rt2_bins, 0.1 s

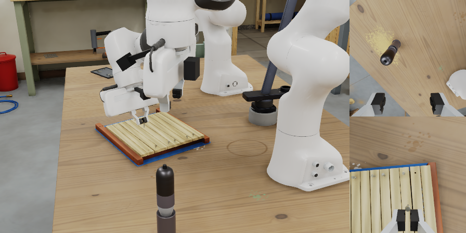R 448 115 100, -20 44 -88, 95 29 -7, 6. L 438 542 330, 0 0 -100, -50 -86 0, 60. Camera 587 1299 625, -18 -90 -40, -98 21 -2

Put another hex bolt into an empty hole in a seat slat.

0 127 141 123 134 126 133 255 128 128 128 128 128 128 65
